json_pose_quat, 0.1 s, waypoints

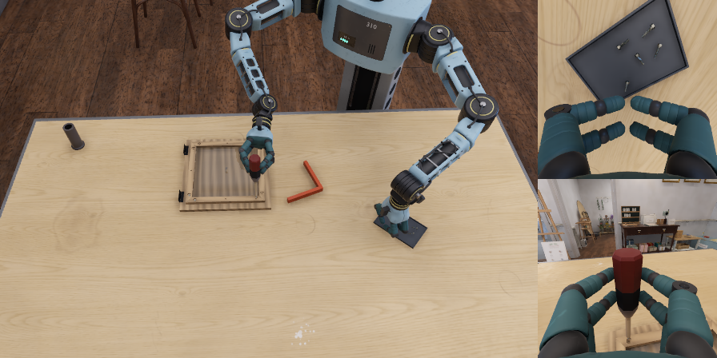R 677 -33 956, 87 46 -16, 46 -89 -1, 25, tips 19 -20 131, 19 21 130, -19 21 130, -19 -20 131. L 529 378 799, 0 -1 -100, 58 82 -1, 5, tips 19 11 109, 19 -10 109, -19 -10 109, -19 11 109. Base. Camera 1314 446 1995, -49 -33 -81, -57 82 1
{"right": {"position": [0.677, -0.033, 0.956], "rotation": [0.157, -0.741, -0.180, -0.627], "gripper": 0.025, "thumb": [0.019, -0.020, 0.131], "index": [0.019, 0.021, 0.130], "middle": [-0.019, 0.021, 0.130], "ring": [-0.019, -0.020, 0.131]}, "left": {"position": [0.529, 0.378, 0.799], "rotation": [0.001, -0.303, -0.953, 0.004], "gripper": 0.005, "thumb": [0.019, 0.011, 0.109], "index": [0.019, -0.010, 0.109], "middle": [-0.019, -0.010, 0.109], "ring": [-0.019, 0.011, 0.109]}, "base": [0.000, 0.000, 0.000]}

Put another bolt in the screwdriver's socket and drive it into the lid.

{"right": {"position": [0.676, -0.034, 0.951], "gripper": 0.011, "thumb": [0.018, 0.005, 0.120], "index": [0.018, -0.018, 0.107], "middle": [-0.020, -0.017, 0.108], "ring": [-0.020, 0.017, 0.109]}, "left": {"rotation": [0.003, -0.299, -0.954, 0.002], "thumb": [0.019, 0.011, 0.110], "index": [0.019, -0.011, 0.109], "middle": [-0.019, -0.011, 0.109], "ring": [-0.019, 0.010, 0.109]}, "base": [0.000, 0.001, 0.000]}
